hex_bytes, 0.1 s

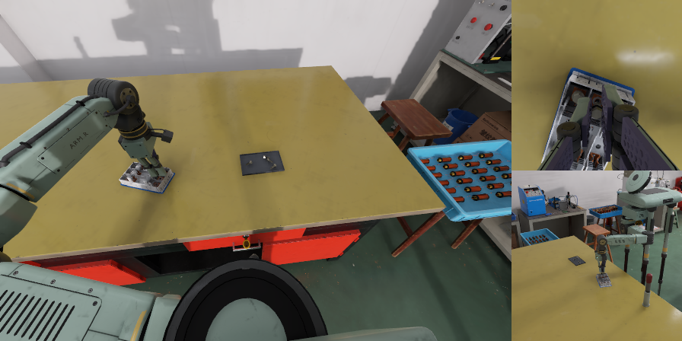R -303 480 399, 0 100 0, 12 0 -99, 9. Base. Camera 544, 0 77 63, 100 0 0

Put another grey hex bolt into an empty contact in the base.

80080880B800800800F21800800800
